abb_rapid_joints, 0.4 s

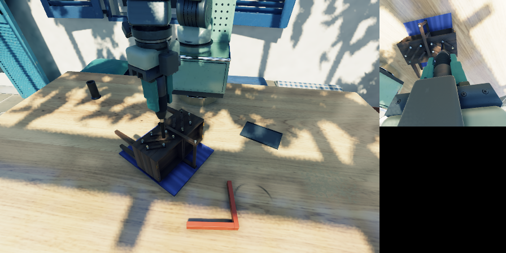R joints 13 30 14 100 -9 51 -55, 485 -50 276, 0 -1 -100, 87 -49 0, 32. Camera 816 61 502, -74 -9 -66, -14 99 1
MoveAbsJ [12.6,30.4,13.9,100.2,-9.4,50.8,-55.2], vmax, fine, tool0;
g_MoveTo 32.4;

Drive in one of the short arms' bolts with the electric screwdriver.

MoveAbsJ [12.6,30.7,13.8,100.5,-9.5,50.2,-55.1], vmax, fine, tool0;
g_MoveTo 22.4;
